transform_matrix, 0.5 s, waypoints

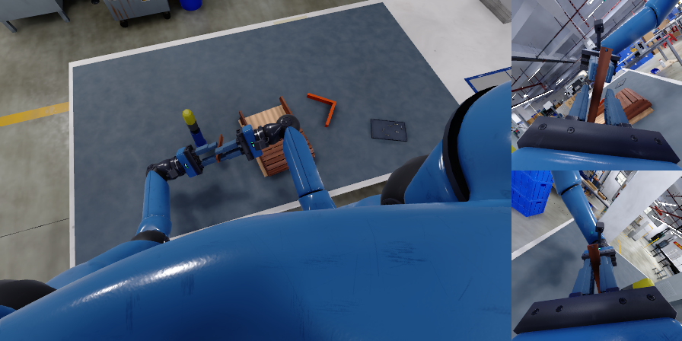R 425 -2 210, -1 97 -26, 64 20 74, 15. L 454 11 180, 0 -97 25, -64 -19 -74, 30. Base. Camera 85 -16 880, 35 -10 -93, -28 -96 0
right matrix: -0.768 0.640 -0.011 0.425 0.156 0.204 0.967 -0.002 0.621 0.741 -0.256 0.210; gripper: 0.015
left matrix: -0.767 -0.641 0.003 0.454 0.158 -0.193 -0.968 0.011 0.622 -0.743 0.249 0.180; gripper: 0.030
base: 0.000 0.000 0.000

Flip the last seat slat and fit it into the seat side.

right matrix: -0.727 0.687 -0.005 0.446 0.297 0.321 0.899 -0.030 0.620 0.652 -0.437 0.220; gripper: 0.008
left matrix: -0.767 -0.642 0.003 0.454 0.158 -0.193 -0.968 0.045 0.622 -0.742 0.250 0.176
